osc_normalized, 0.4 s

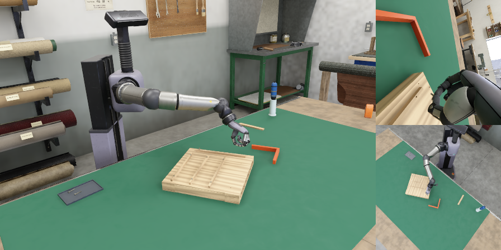R 630 -370 88, -8 -31 -95, 97 -25 0, 0, tips 15 34 90, 16 45 91, 5 36 58, -8 35 51. Base. Camera 543 -1536 654, -11 92 -37, 99 10 -4

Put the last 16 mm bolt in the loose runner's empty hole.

[-0.010, -0.008, -0.113, -0.198, 0.055, -0.010, 1.00, 0.000, 0.000, 0.000, 0.000, 0.000, 0.000, 0.000, 0.000, 0.000, 0.000, 0.000, 0.000, 0.000, 0.000, 0.000]
